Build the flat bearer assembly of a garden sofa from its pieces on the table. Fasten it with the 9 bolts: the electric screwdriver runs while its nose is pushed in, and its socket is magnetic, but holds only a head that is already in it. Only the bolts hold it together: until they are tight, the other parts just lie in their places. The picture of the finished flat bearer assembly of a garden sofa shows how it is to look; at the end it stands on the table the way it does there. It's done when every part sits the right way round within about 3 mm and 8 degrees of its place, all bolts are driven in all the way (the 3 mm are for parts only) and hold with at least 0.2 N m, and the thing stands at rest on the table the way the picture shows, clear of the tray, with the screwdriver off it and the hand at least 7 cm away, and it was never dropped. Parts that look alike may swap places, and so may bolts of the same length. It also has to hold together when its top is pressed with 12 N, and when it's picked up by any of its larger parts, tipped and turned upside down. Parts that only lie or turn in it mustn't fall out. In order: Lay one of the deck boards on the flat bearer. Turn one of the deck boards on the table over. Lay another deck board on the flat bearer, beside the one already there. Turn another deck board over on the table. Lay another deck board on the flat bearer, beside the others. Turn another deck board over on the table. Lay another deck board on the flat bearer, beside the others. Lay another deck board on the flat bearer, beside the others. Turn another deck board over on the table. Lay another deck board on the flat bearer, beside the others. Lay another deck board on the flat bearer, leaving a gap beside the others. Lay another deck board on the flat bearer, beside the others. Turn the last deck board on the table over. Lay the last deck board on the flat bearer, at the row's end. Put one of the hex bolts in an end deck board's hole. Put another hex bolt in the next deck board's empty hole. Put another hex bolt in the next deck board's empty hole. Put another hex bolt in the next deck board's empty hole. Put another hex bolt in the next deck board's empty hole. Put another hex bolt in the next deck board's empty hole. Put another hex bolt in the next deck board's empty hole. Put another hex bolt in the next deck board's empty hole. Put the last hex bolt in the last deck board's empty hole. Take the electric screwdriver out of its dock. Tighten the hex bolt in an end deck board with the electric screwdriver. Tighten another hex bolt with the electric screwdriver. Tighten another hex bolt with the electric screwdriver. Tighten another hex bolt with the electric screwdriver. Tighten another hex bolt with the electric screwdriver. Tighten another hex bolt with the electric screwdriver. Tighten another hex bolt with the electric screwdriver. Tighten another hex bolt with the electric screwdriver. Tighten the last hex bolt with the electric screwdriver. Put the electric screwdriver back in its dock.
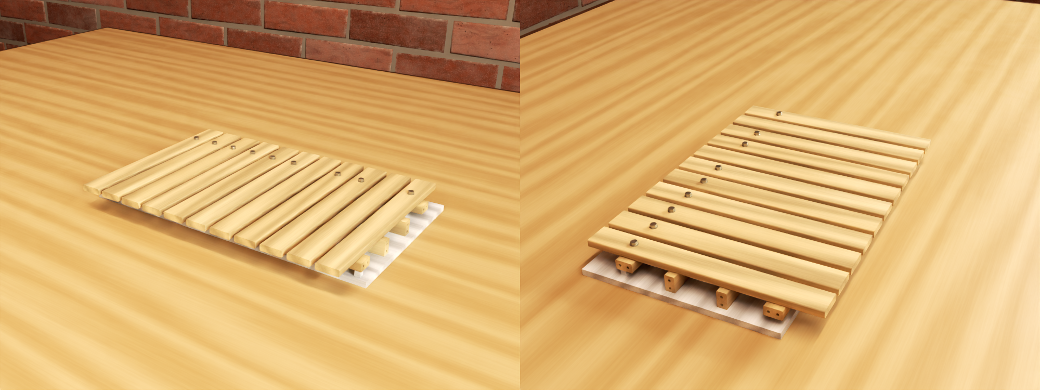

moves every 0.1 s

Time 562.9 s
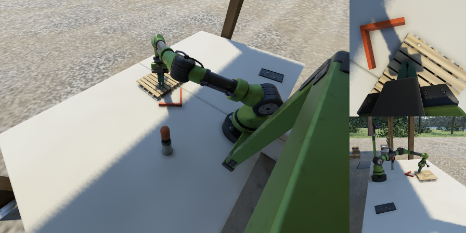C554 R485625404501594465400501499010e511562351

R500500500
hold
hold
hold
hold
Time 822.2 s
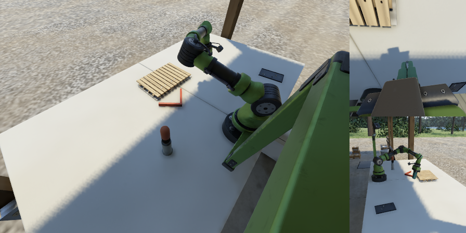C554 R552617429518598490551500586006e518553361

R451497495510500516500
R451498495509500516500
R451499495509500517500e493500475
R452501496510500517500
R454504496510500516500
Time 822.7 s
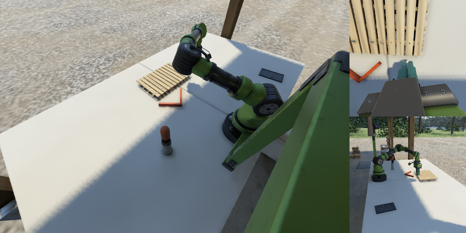C554 R528616426491599506551500586006e514552347

R459507496508500514500
R469510496506500510500
R481511498504500506500e494513490
R491509499502500503500
R498505500
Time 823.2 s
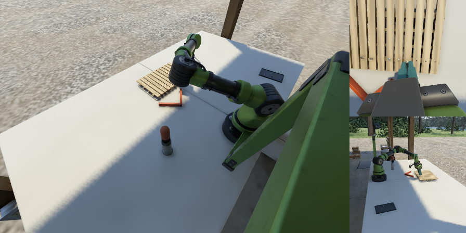C554 R511621425472594517551499586006e511557340

R500502500
hold
hold
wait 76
R500502500
R499504500
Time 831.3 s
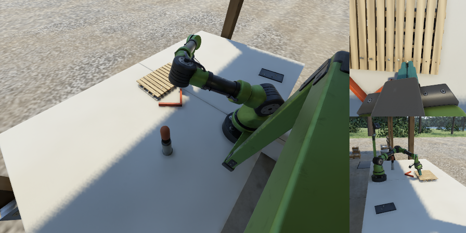C554 R511622425472594517551499586006e511557340

R499506501
R499506501
hold
R500502500
hold
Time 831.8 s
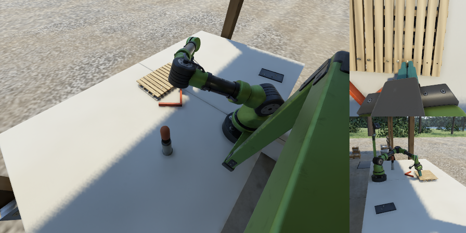C554 R511624425472594517551499586006e510559340

R500501500
hold
R500502500
R501502500
R501502501
R501503501
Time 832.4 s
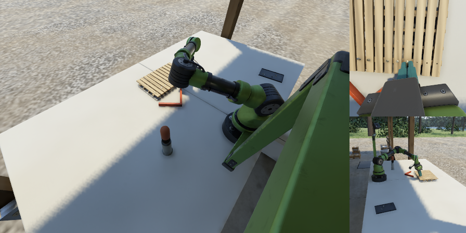C554 R511624425471594517551500586006e510558340

R500504500
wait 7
R500502499
hold
R500501498
hold
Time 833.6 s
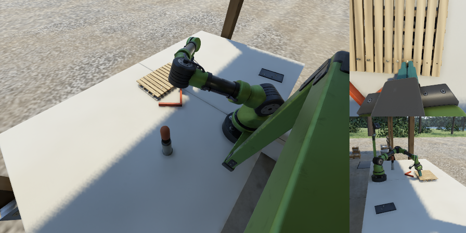C554 R511624425471594518551499586006e510558340

R500502499
R501502500
R500502501
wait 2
R500503500
hold
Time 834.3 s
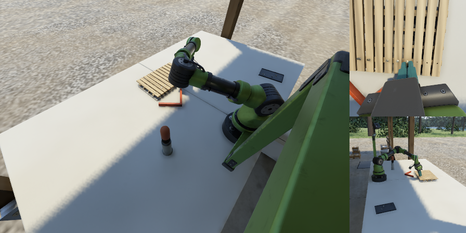C554 R511624425471594517551500586006e510558340

R500504499
hold
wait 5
R500503500
R500502500
hold
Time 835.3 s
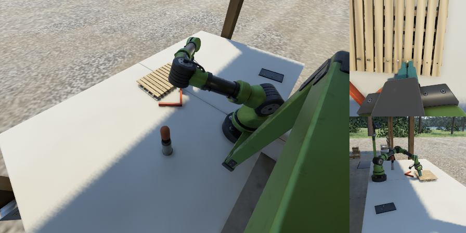C554 R511624425471594518551499586006e510558340

hold
R499502500
R499502499
R500502499
hold
R501502500
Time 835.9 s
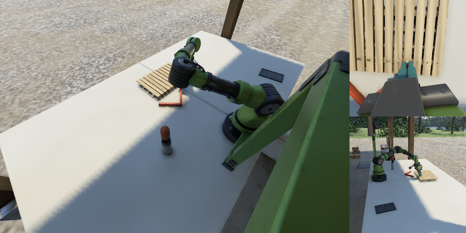C554 R511624425471594518551499586006e510558340

R500502501
R500503500
R500504499
hold
hold
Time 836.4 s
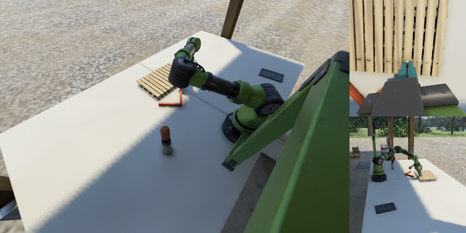C554 R511624425471594518551499586006e510558340

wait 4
R499503499
R499502499
hold
R499501500
R499501499
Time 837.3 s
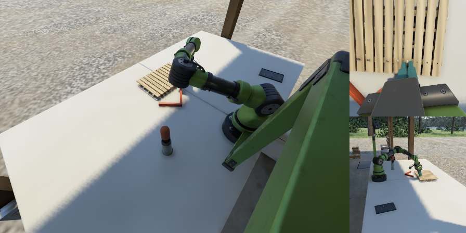C554 R511624425472594518551499586006e510558340

R500502499
hold
R501502500
R501502501
R500502502e499505502
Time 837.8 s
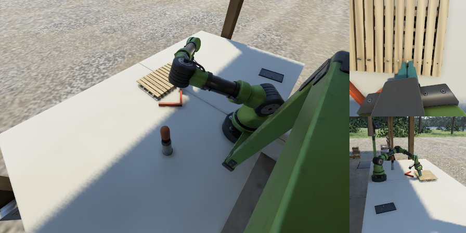C554 R511624425471594517551500586006e510558340

R500503501
R500504500
R500504499
hold
hold
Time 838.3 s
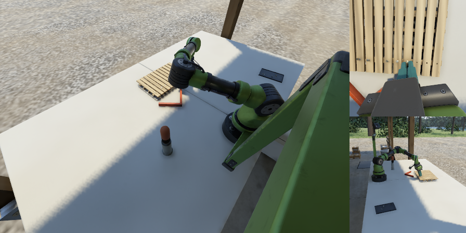C554 R511624425471594518551499586006e510559340

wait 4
R500502499
R500499499
R500494499
R500491500
R500493500
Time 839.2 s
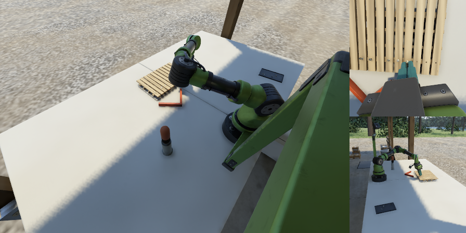C554 R511622425472594517551499586006e511557340

R500496500
hold
hold
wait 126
R500502500
R500504500
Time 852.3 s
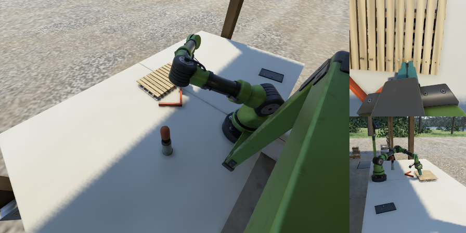C554 R511622425472594517551499586006e511557340

R500506500
R501506500
R501505500
R500504499
hold
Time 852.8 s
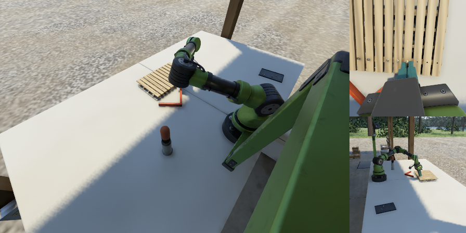C554 R511624425472594517551499586006e510558340

R500501500
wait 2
R500500500
hold
R501501500
R501502500
R500502501
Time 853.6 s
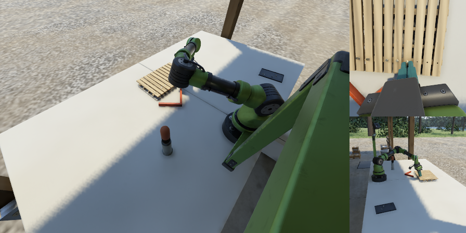C554 R511625425472594517551500586006e510558340

hold
hold
R500500500
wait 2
R500500500500500500514
R500500500500500500505
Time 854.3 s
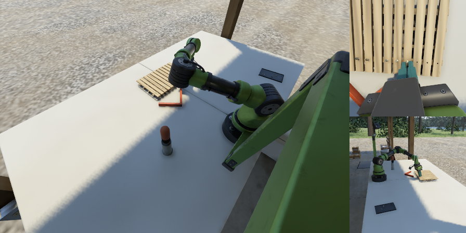C554 R511625425472594517551499586006e510559340

hold
hold
hold
hold
hold
